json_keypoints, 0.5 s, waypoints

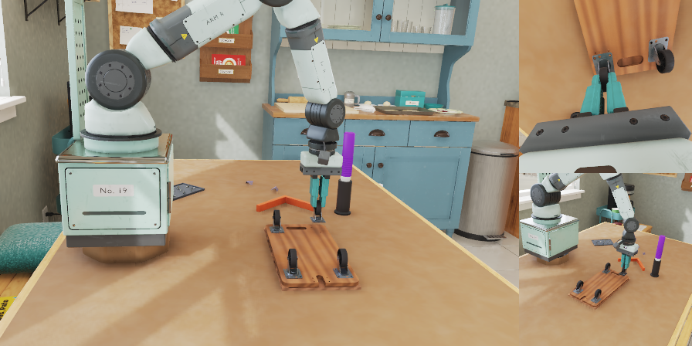R 457 54 87, 0 0 -100, -100 3 0, 11. Camera 144 -1026 453, 14 95 -26, 99 -14 4
{"arm": {"points": [458.1, 54.1, 206.8, 473.1, 53.2, 86.7, 441.8, 54.2, 86.9]}}

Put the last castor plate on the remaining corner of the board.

{"arm": {"points": [459.9, 53.8, 186.7, 468.9, 52.2, 66.7, 448.5, 53.0, 66.8]}}
